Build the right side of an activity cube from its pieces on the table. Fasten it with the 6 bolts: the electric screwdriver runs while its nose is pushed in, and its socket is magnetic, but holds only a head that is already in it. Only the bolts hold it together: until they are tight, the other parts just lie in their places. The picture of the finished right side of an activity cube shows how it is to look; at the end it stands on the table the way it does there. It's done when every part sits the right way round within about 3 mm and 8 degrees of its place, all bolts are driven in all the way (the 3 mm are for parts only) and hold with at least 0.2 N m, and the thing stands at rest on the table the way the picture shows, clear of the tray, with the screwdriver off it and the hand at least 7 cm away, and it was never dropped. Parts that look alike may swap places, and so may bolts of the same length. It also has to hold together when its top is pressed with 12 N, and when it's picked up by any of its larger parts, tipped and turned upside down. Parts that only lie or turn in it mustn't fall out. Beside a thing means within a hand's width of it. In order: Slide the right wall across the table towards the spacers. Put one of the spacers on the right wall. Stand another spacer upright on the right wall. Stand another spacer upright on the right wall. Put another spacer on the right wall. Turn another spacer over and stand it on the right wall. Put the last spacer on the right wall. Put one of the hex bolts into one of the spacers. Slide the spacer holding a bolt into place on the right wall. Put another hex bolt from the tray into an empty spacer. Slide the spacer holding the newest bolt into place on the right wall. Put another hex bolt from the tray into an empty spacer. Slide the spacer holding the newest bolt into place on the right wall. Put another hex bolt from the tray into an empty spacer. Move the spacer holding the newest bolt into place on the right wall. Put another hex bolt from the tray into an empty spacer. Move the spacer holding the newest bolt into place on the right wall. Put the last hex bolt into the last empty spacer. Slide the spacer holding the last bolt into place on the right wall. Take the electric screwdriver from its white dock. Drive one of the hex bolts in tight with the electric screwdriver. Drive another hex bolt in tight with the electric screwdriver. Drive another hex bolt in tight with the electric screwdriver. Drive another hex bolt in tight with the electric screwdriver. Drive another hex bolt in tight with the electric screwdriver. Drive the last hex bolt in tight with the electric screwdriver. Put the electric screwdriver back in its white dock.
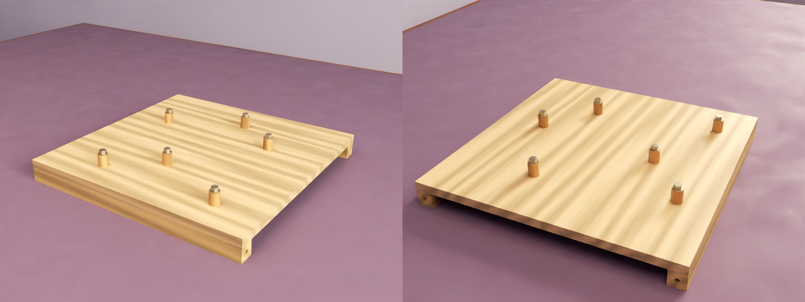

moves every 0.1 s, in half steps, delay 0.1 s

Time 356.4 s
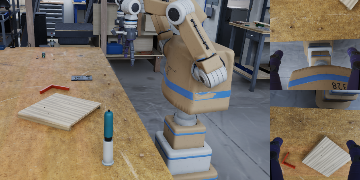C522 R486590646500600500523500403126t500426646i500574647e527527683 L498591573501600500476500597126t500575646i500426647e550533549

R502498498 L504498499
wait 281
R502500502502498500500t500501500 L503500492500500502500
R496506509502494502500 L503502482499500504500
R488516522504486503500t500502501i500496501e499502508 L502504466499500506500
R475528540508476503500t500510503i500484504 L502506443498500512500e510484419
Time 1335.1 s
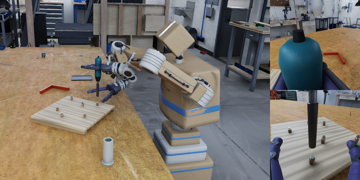C522 R455655609423520439438500578126t500425646i500574647e479610701 L445615617405506531531499595000t500478643i500470657e525585544

Re500498498 Lt504465466i496555483
Re500498500 Lt504465466i496555483
Re500500500 Lt504465466i496555483
Re500500500 Lt504465466i496556483
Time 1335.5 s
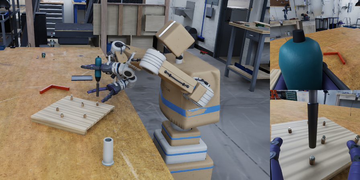C522 R455655610423520439438501578126t500425646i500574647e479610701 L445615617405506531531499595000t500477643i500470657e525585544

Re500498498 Lt504465466i496556483
Re500498498 Lt504465466i496556483
Re500500500 Lt504465466i496556482
Re500500500 Lt504465466i496556482
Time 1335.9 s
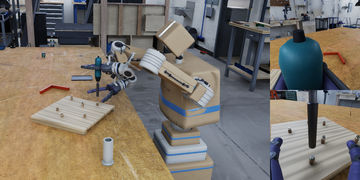C522 R455655609423520439438500578126t500425646i500574647e479610701 L445615617405506531531499595000t500477643i500470658e525585544

Re500500500 Lt504465466i496556482
Re500498498 Lt504465466i496556482
Re500500498 Lt504465466i496556482
Re500500500 Lt504465466i496556482
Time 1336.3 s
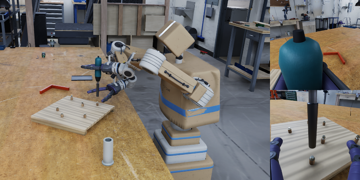C522 R455655609423520439438500578126t500425646i500574647e479610701 L445615617405506531531499595000t500478643i500470657e525585544

Re500500500 Lt504465466i496556482
Re500500500 Lt504465466i496556482
Re500498498 Lt504465466i496556482
Re500500498 Lt504465466i496556482
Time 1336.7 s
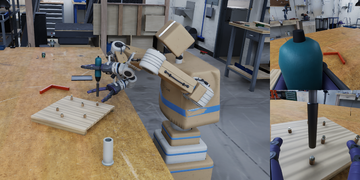C522 R455655609423520439438500578126t500425646i500574647e479610701 L445615617405506531531499595000t500478643i500470657e525585544

Re500500498 Lt504465466i496556482
Re500500500 Lt504465466i496556482
Re500500500 Lt504465466i496556482
Re500498500 Lt504465466i496556482
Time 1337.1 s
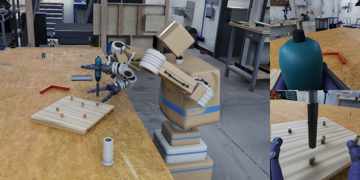C522 R455655609423520439438500578126t500425646i500574647e479610701 L445615617405506531531499595000t500478643i500470657e525585544

Re500498498 Lt504465466i496556482
Re500498498 Lt504465466i496556481
Re500500500 Lt504465466i496556481
Re500500500 Lt504465466i496556481
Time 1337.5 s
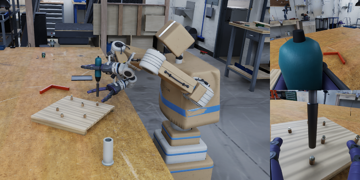C522 R455655609423520439438500578126t500425646i500574647e479610701 L445615617405506531531499595000t500478643i500471657e525585544

Re500500500 Lt504465466i496556482
Re500498498 Lt504465466i496556482
Re500498498 Lt504465466i496556482
Re500500498 Lt504465466i496556482
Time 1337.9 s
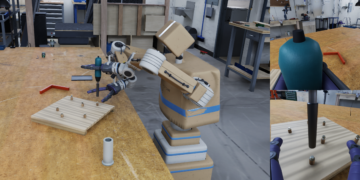C522 R455655609423520439438500578126t500425646i500574647e479610701 L445615617405506531531499595000t500478643i500470657e525585544

Re500500500 Lt504465466i496556482
Re500500500 Lt504465466i496556482
Re500500500 Lt504465466i496556482
Re500500498 Lt504465466i496556482
